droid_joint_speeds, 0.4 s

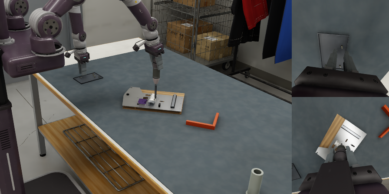R joints 3 47 24 70 -1 25 1, 591 -220 202, 25 -3 -97, -5 -100 1, 36. L joints 12 52 45 74 6 6 -21, 420 258 36, 4 0 -100, 5 100 0, 24. Torso joints 815. Base. Camera -430 -1482 845, 54 71 -45, 80 -59 2

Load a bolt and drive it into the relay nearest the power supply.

[0.01, 0.01, 0.00, -0.01, 0.00, 0.00, -0.01, 0.72, 0.00, 0.00, 0.00, 0.00, 0.00, 0.00, 0.00, 0.75, 0.000, 0.000, 0.000, 0.000]
